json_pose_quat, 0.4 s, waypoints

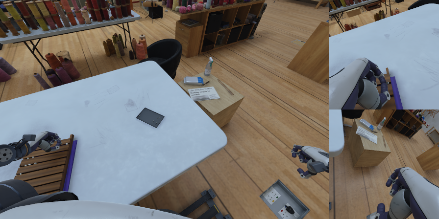R 421 -448 129, 0 0 -100, 100 0 0, 26, tips 16 18 107, 16 76 107, 6 44 75, -10 40 66, -21 39 59. L 316 562 76, 22 -36 -91, -81 -59 3, 0, tips 18 -41 106, 19 -53 107, 7 -45 63, -10 -43 56, -22 -42 51. Base. Head 12 49. Camera 126 16 683, 64 14 -76, 21 -98 0
{"right": {"position": [0.421, -0.448, 0.129], "rotation": [0.001, -0.708, -0.706, -0.001], "gripper": 0.026, "thumb": [0.016, 0.018, 0.107], "index": [0.016, 0.076, 0.107], "middle": [0.006, 0.044, 0.075], "ring": [-0.010, 0.040, 0.066], "little": [-0.021, 0.039, 0.059]}, "left": {"position": [0.316, 0.562, 0.076], "rotation": [0.113, 0.871, -0.440, 0.186], "gripper": 0.000, "thumb": [0.018, -0.041, 0.106], "index": [0.019, -0.053, 0.107], "middle": [0.007, -0.045, 0.063], "ring": [-0.010, -0.043, 0.056], "little": [-0.022, -0.042, 0.051]}, "base": [0.000, 0.000, 0.000], "head": [0.211, 0.862]}

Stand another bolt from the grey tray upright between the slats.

{"right": {"position": [0.420, -0.448, 0.129], "rotation": [0.001, -0.709, -0.706, 0.000], "thumb": [0.017, 0.018, 0.107], "middle": [0.006, 0.044, 0.074], "ring": [-0.010, 0.041, 0.066], "little": [-0.021, 0.040, 0.060]}, "left": {"position": [0.218, 0.628, 0.059], "rotation": [0.135, 0.833, -0.491, 0.217], "thumb": [0.019, -0.045, 0.103], "index": [0.020, -0.049, 0.104], "middle": [0.007, -0.044, 0.063], "little": [-0.021, -0.041, 0.051]}, "head": [0.209, 0.862]}
